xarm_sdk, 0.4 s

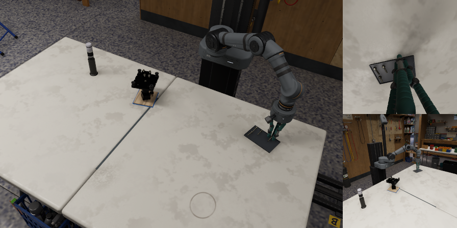R 447 443 17, 0 0 -100, -20 98 0, 14. Base. Camera 1534 391 1098, -64 -29 -71, -45 89 4
arm.set_servo_cartesian([447.5, 443.4, 17.1, -180.0, 0.1, -168.4])
arm.set_gripper_position(95)
base.move(0.0, 0.0, 0.0)

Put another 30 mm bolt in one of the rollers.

arm.set_servo_cartesian([449.3, 425.3, 43.0, -177.6, 0.7, -174.9])
arm.set_gripper_position(0)
